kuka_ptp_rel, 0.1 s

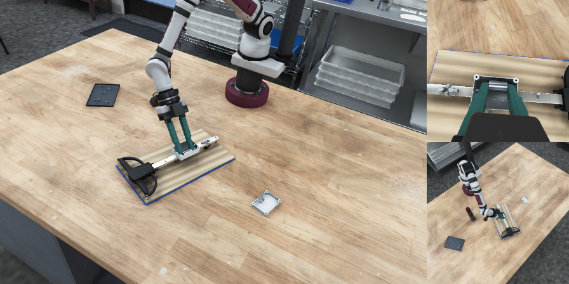R joints 19 47 102 42 52 -146, 438 -1 809, 21 53 -82, 93 -37 0, 28. Camera 1030 378 1448, -68 -33 -66, -50 86 8

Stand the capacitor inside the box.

GRIP(43.3)
